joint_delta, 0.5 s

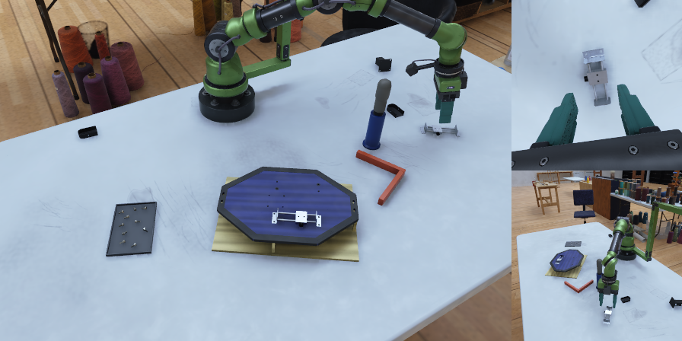R joints -48 57 -1 53 -18 71 -26, 412 454 70, 10 14 -98, -79 61 0, 53. Camera 1015 -469 768, -64 36 -68, 49 87 -1

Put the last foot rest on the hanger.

R502531504506515446527500
